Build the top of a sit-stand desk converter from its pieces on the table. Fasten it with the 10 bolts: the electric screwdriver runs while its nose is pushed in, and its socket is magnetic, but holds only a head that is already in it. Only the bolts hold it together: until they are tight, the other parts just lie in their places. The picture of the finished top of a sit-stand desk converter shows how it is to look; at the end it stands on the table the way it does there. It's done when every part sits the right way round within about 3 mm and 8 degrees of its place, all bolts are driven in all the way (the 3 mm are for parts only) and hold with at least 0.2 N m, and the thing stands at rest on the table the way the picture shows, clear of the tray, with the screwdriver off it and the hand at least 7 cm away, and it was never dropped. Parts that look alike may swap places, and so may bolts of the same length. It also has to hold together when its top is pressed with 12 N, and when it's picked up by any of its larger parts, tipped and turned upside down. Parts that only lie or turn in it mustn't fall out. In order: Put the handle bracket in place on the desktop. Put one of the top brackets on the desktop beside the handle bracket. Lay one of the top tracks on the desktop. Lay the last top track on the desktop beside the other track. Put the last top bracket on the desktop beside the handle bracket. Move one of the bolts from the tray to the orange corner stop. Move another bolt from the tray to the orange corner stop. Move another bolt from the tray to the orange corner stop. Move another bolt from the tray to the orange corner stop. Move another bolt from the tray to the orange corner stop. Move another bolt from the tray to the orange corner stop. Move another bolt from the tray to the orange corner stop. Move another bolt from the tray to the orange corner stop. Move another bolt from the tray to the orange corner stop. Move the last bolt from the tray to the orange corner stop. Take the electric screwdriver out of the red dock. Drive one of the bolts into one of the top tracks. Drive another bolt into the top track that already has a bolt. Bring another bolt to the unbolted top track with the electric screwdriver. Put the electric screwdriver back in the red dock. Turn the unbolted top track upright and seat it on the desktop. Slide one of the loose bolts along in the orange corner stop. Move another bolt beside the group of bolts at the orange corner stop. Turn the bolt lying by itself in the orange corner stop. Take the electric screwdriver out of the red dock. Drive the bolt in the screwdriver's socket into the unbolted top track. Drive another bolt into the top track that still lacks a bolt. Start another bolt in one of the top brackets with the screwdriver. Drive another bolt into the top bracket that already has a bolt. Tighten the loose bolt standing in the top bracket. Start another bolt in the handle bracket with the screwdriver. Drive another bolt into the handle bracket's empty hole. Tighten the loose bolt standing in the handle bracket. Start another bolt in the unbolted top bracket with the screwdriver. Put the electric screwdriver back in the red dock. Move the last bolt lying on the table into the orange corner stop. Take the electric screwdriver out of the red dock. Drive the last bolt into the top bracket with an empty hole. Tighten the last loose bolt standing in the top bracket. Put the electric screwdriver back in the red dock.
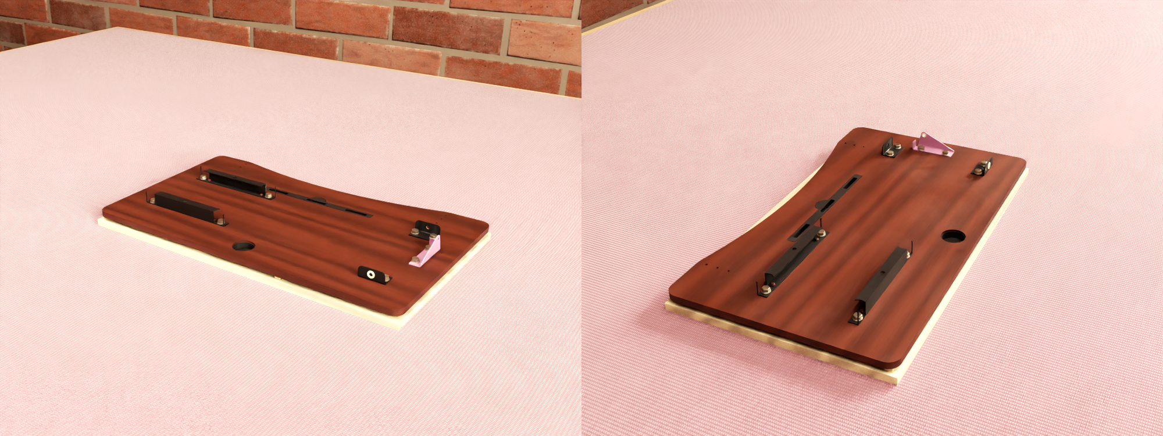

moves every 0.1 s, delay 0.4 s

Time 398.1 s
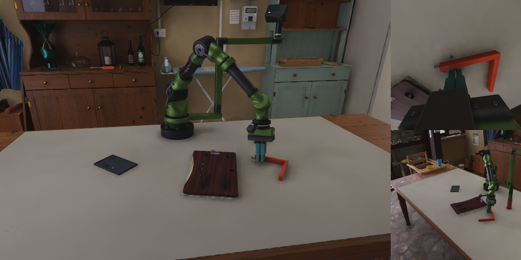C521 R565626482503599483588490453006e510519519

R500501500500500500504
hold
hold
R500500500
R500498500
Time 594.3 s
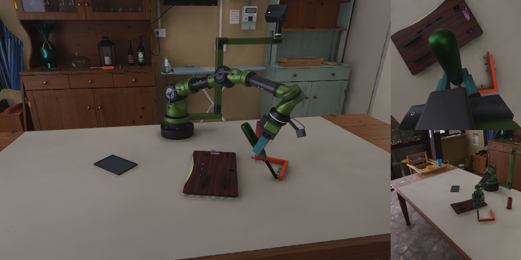C521 R555604461465592519547500588032e531548513

R499500505
R500500505
R500500504
R500500503
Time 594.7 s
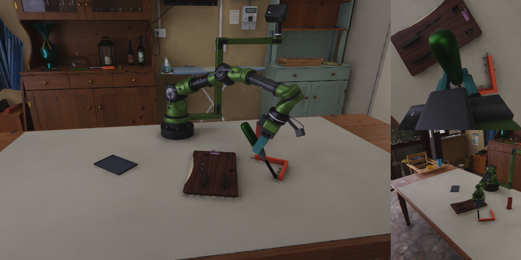C521 R555604462465592518547500588032e531545515

hold
hold
hold
R500499500
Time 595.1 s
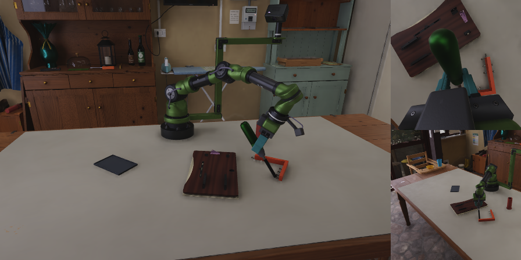C521 R555604464464591519547500588032e532544517

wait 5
R499497500
R499494501
R498494501
R498496502500501499500
R495499502499501496500
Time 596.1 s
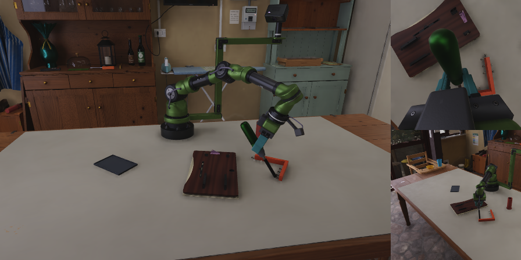C521 R555604464464591519547500588032e532543517

R493502502499501492500
R491505504499503489500
R489508505498504486500
R489510506498504484500e484470514
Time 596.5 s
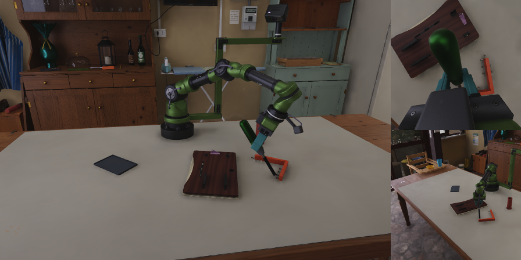C521 R554602464466592519547500588032e531541518

R489511506498505484500
R491510506497505486500
R493508506497504489500
R496506505498503492500
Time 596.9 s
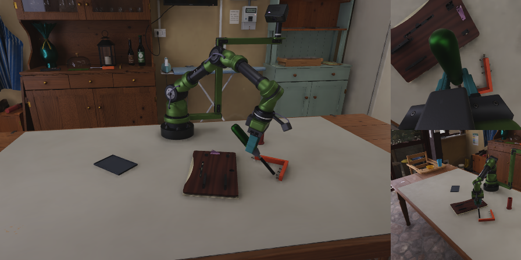C521 R550606466485597517551493586032e526529522

R497504503499502495500
R498502501500501497500
hold
hold
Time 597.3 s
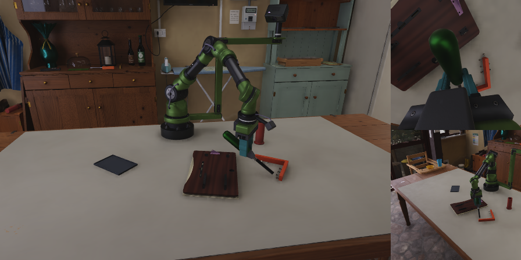C521 R546610469506599513554486583032e520520527

hold
hold
hold
hold
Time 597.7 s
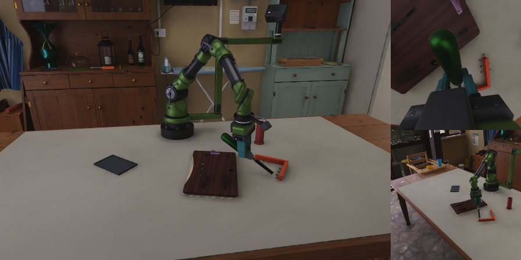C521 R546611470510599513555484582032e518518527

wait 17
R500497501
R499494501
R499493500500500501500
R500494499501499503500
R502493497501498505500
R504493495501497508500
R507492493502496511500
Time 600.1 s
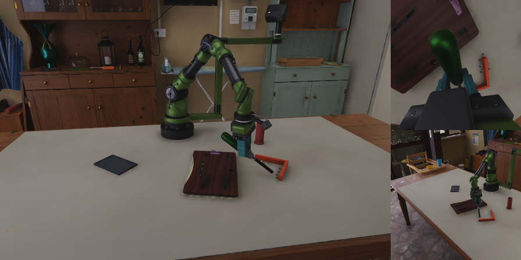C521 R546610470510599512555484582032e517518528

R509490492503496514500
R511489492503496515500
R512490492502495515500
R512492493502496514500
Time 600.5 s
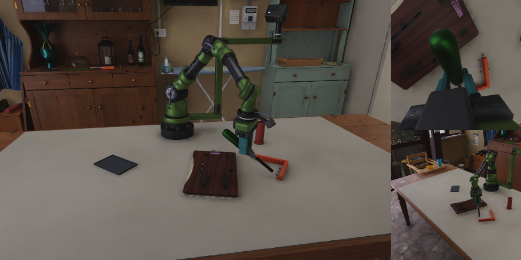C521 R547608469502599514553487584032e520520527

R510494494502497512500
R507496495501498509500
R505497497501499505500
R503498499500499503500
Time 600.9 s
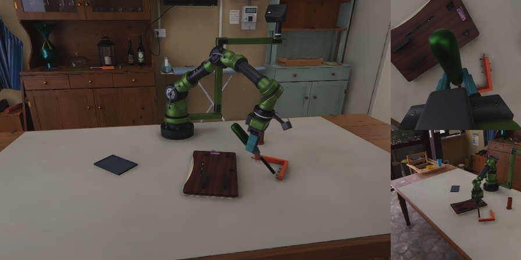C521 R551603465479596518550495587032e527531522

hold
R501500500500500500500
hold
hold
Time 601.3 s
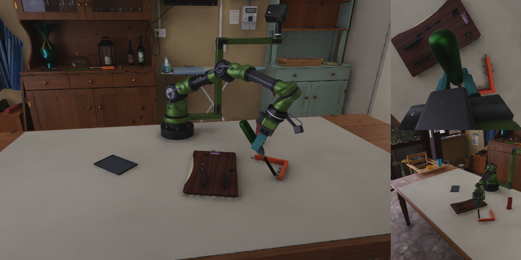C521 R554602463465592519547500588032e531543516

hold
hold
hold
hold
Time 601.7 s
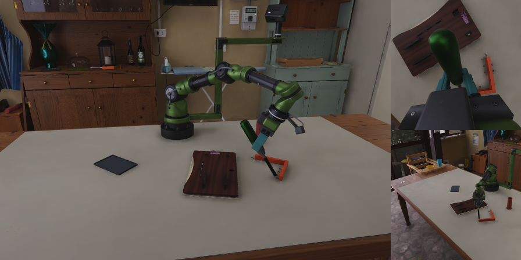C521 R555602463464592518547500588032e532544516

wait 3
R501501500
R502504500
R502504500
R501503500
hold
hold
R500499502
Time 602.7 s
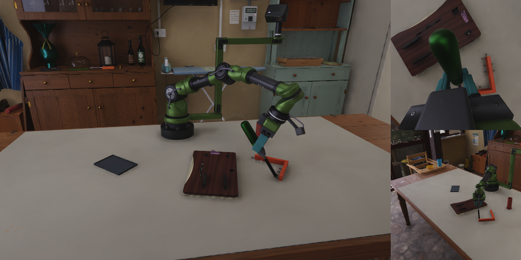C521 R555603463464591518547500588032e532545516

R500499503
R500499503
R500500503
R500500503
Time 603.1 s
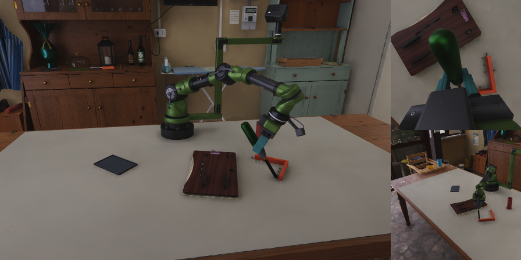C521 R555604462464592518547500588032e532545516

R501499504
hold
hold
R500500500
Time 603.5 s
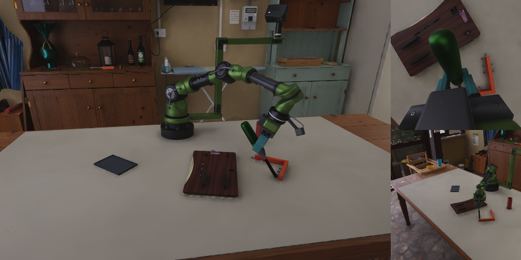C521 R556604464464592518547501588032e532544517

hold
hold
hold
hold
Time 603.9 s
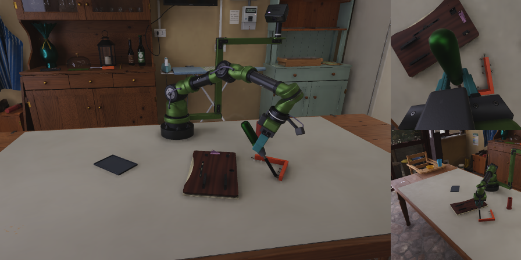C521 R556604464464592518547501588032e532543518

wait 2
R500499500
R499497500
R498494501
R497494501500501499500
R497497501500501497500
R495501501500501494500
R492504503499502492500
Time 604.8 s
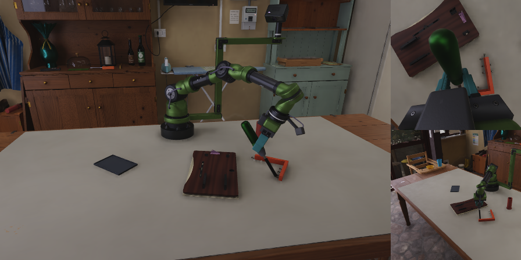C521 R556603464464592518547500588032e532543518

R490507505498503488500
R489509506498504485500
R488510507498505484500
R489511507497505485500
